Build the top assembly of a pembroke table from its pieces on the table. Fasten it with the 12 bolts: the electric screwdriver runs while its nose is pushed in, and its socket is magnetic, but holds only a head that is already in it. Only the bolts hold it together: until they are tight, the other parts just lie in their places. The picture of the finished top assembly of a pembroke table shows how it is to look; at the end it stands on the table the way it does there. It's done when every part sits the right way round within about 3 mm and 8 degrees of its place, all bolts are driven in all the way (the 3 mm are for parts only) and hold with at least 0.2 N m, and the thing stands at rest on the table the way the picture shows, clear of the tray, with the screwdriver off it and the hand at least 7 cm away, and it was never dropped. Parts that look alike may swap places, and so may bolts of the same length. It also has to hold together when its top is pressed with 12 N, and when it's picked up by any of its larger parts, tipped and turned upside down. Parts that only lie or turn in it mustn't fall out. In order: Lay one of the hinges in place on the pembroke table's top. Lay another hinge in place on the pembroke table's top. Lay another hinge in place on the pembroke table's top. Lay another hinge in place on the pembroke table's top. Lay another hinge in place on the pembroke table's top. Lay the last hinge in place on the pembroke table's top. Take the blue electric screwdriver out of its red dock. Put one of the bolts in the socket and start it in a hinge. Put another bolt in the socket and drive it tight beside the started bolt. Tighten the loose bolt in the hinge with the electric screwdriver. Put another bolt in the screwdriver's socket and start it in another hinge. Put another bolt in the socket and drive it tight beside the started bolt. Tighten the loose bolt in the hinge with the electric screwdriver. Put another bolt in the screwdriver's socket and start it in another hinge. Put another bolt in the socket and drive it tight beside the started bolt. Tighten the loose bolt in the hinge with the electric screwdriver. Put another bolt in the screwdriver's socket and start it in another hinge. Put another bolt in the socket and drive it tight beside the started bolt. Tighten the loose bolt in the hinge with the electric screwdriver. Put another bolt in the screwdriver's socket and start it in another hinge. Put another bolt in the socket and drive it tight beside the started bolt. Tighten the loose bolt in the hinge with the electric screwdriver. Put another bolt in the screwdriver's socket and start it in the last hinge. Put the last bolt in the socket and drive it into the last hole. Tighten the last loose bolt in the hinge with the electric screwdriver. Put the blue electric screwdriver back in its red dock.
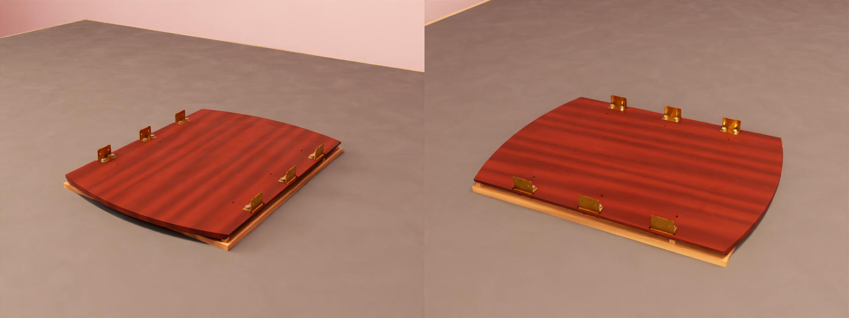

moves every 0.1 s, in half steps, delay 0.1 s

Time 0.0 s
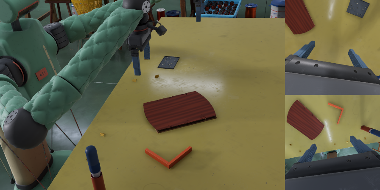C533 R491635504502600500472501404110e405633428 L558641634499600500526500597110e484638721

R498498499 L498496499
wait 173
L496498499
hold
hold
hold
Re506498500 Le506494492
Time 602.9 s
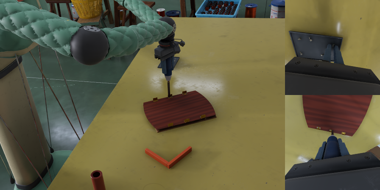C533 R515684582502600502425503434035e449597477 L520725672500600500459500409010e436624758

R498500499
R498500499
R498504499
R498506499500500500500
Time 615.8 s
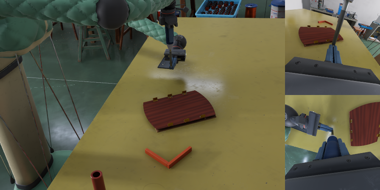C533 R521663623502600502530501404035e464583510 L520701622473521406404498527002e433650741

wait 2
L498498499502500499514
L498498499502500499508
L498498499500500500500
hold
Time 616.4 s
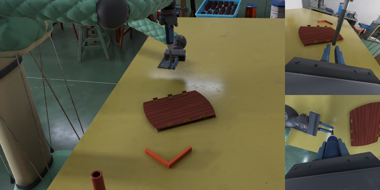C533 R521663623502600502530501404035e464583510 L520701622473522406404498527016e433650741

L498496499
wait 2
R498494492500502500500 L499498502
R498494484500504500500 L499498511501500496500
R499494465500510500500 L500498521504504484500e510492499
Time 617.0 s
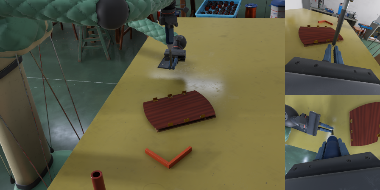C533 R521663623502600502529501404035e464583510 L520701622473521406404498527009e433650741

R501494444500518500500 L498496532507508471500
R504494424500528500500 L496496538508516454500
R507498407498536501500 L492496546512522439500
R508502400498540501500 L491496548513530428500
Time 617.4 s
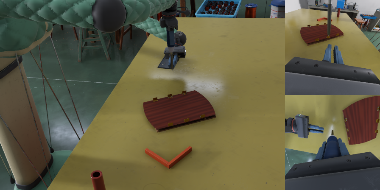C533 R522663612503600502517501401035e462583501 L520702628473530409407516533009e432646745

R508504400498540499500 L491498548515536425500e503464526
R510506400499540498500 L491498550517540425500
R512508399500540500500 L492498554518544424500
R512510399498540501500 L489502551518550431500
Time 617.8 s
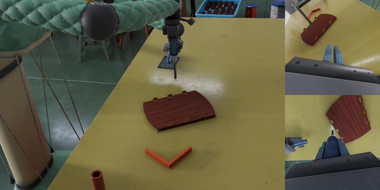C533 R525664590503600500486500401035e456583485 L518702639475555420439555557009e431637753

R511512397498542499500 L490502553519556433500
R510514395499540498500 L490504553522560436500
R510516395499540498500 L490506555523562442500
R512516399498540499500 L490508553523564448500
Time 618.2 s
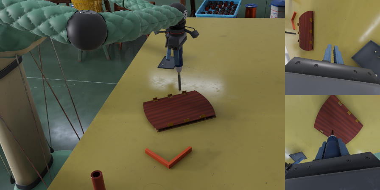C533 R528668568503600498457500409035e449584472 L516704651480576439499562578009e429628760

R512518401498540499500 L490510555523568450500
R510524410499536498500 L491512557526572453500
R508528423499530498500 L493512556528574459500
R505528443499522498500 L492516554528576467500
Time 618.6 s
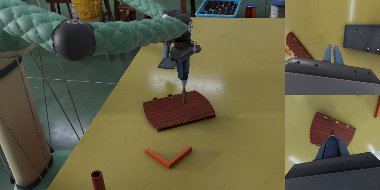C533 R530673547503600496433500425035e442587461 L515707664487592463558538572009e429621764

R505528457500514500500 L491518557531578471500e516486498
R501524475500508500500 L491516548528570476500
R499514490 L493512543526562482500
R497504497 L495508533522548488500
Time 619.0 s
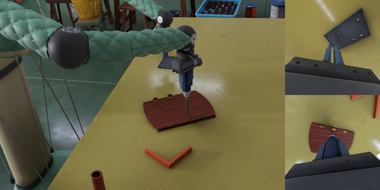C533 R532681537503600496425499434035e438590458 L514712676495599488594509533009e430616766

L495506520514532492500
L497502511507516496500
L497498503504506499500
hold
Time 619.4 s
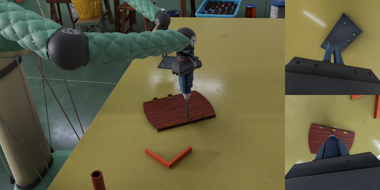C533 R532682537503600496425500434035e438591458 L514714682500600500600500508009e430615766

hold
hold
hold
hold
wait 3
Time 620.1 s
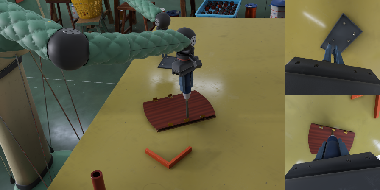C533 R532682537503600496425500434035e438591458 L514714682500600501600500507009e430615766

hold
hold
hold
hold
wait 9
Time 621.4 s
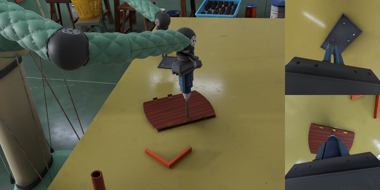C533 R532682537503600496425500434035e438591458 L514714682500600501600500507009e430615766

hold
hold
R498496499
R498500499
R498504501
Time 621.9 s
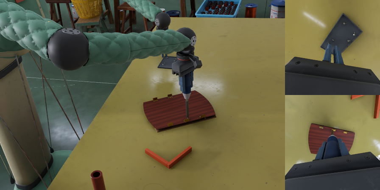C533 R532682537503600496425500434035e438591458 L514714682500600501600500507009e430615766

R498504499
R497502497
R495500497
R496498499
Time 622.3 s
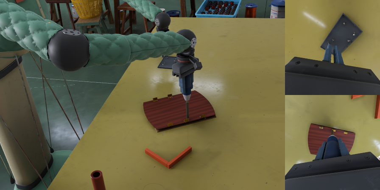C533 R532684537503600496425500434035e438592459 L514714682500600501600500507009e430615766

R498498499
R498500499
hold
R498498501
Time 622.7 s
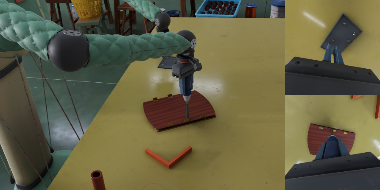C533 R532685537503600496425500434035e438592459 L514714682500600501600500507009e430615766

R498498501
Re511502516
R496498499
R498494499
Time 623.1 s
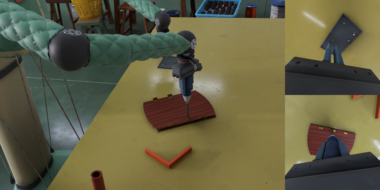C533 R532685537503600495425499434035e439592459 L514714682500600501600500507009e430615766

hold
hold
hold
hold
hold
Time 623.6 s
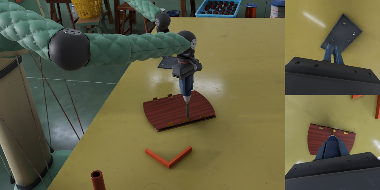C533 R532685537503600496425499434035e439592459 L514714682500600501600500507009e430615766

R496496499
hold
hold
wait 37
L498496499500500500505
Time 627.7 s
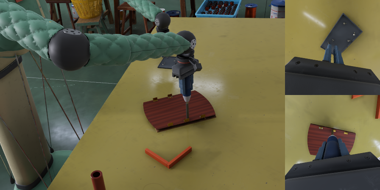C533 R532685537503600496425500434035e439592459 L514714682500600501600500507009e430615766

R498498499 L496502501
R498504499 L497510505500502500500
R496508501 L496524509500504500500
R496510501 L496532509500504500500
